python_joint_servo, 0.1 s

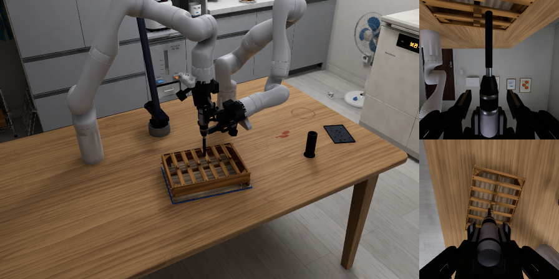R joints 74 33 53 75 -26 84 -113, 420 20 290, 0 0 -100, -100 0 0, 31. L joints -18 44 -23 123 -82 65 -17, 420 33 244, 0 -98 -18, 100 0 0, 62. Camera 1466 -515 955, -74 39 -55, 48 88 -1
right.servo_j([1.287, 0.581, 0.920, 1.312, -0.447, 1.462, -1.968])
right.gripper.move(0.031)
left.servo_j([-0.311, 0.774, -0.405, 2.148, -1.429, 1.137, -0.294])
left.gripper.move(0.062)

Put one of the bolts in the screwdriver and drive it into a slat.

right.servo_j([1.287, 0.580, 0.921, 1.310, -0.446, 1.464, -1.969])
right.gripper.move(0.021)
left.servo_j([-0.382, 0.751, -0.372, 2.139, -1.334, 1.197, -0.336])
